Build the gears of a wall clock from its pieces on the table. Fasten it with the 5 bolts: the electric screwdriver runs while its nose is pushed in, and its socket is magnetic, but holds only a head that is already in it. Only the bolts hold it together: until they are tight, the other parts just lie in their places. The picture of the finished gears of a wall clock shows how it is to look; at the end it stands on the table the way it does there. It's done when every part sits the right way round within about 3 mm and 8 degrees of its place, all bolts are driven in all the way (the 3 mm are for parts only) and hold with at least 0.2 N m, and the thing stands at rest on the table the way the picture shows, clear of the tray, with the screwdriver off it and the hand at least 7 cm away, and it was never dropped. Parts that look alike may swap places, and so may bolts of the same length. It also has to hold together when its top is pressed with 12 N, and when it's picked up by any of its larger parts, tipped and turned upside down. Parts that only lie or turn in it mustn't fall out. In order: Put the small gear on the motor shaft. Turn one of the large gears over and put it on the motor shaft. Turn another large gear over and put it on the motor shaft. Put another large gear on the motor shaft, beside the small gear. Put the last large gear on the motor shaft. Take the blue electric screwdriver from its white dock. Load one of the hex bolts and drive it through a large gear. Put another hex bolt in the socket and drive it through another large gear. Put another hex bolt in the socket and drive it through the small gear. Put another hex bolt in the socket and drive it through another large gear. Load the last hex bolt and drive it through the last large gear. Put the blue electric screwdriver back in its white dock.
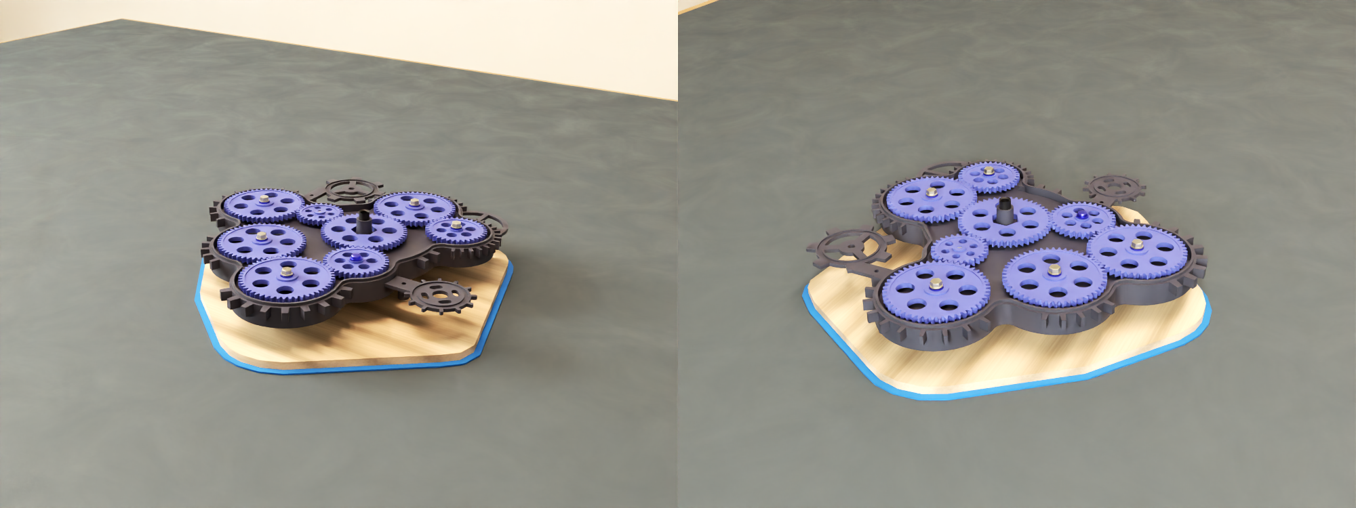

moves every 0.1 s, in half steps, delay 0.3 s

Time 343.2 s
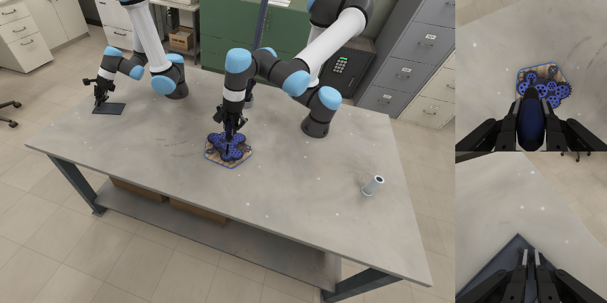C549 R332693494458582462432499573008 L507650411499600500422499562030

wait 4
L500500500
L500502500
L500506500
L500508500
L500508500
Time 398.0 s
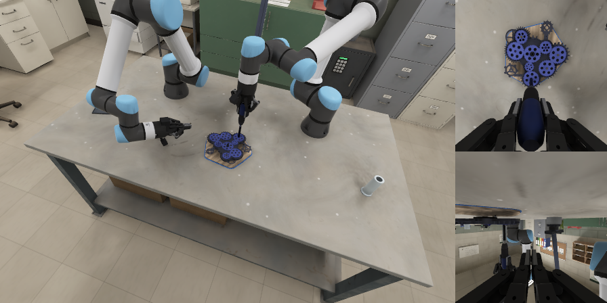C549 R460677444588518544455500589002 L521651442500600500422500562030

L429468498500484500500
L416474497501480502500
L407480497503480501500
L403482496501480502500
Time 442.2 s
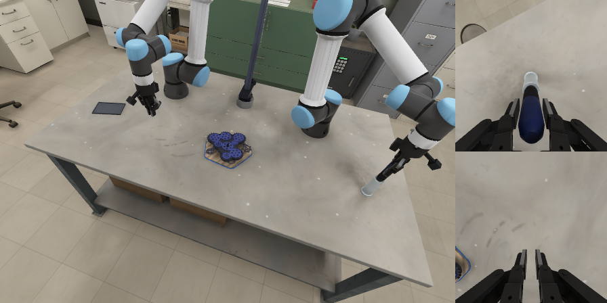C549 R419664449500600500415500553014 L661658377499600500433500426051

L500438500
L500446500
L500460500
L500474500
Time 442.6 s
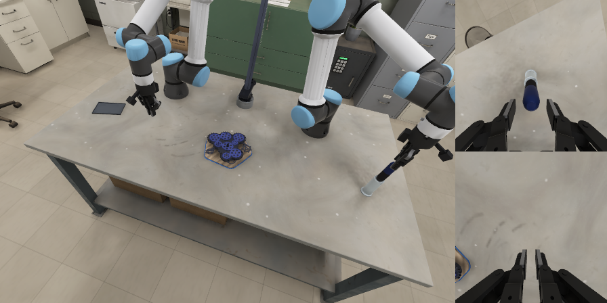C549 R419664449500600500415500553014 L661644377500600500433500426050

L500486500
hold
hold
hold
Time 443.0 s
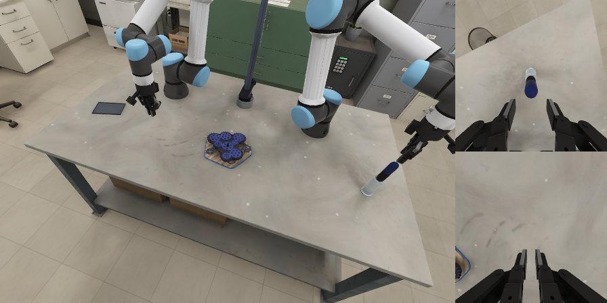C549 R419664449500600500415500553014 L661638377500600500433500426050

hold
hold
hold
hold
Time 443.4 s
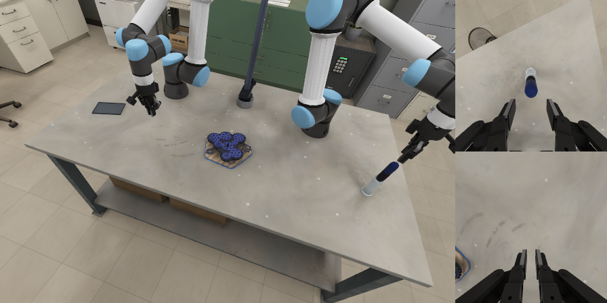C549 R419664449500600500415500553014 L661637377500600500433500426050

hold
hold
hold
hold
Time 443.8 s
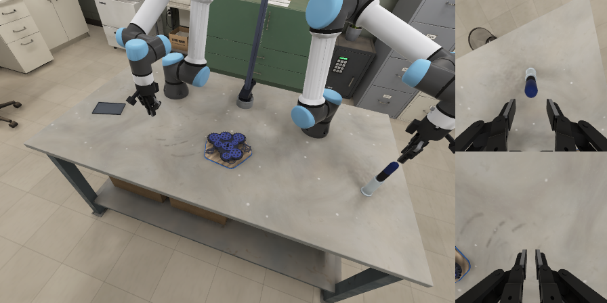C549 R419664449500600500415500553014 L661638377499600500433500426050

done
